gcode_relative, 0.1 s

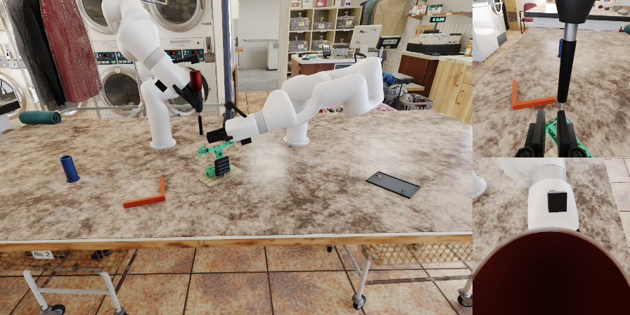R 410 -92 312, 2 66 -75, 100 -4 0, 29. L 420 -33 182, 4 -97 -26, -100 -5 3, 12. Camera 1271 55 525, -89 -2 -45, 0 100 -3

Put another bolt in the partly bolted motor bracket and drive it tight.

T1 G91 G1 X-3.5 Y4.2 Z-7.0 A0.0 B0.0 C0.0 S0.0
T2 G91 G1 X1.0 Y21.1 Z-4.3 A2.6 B3.0 C1.6 S12.0
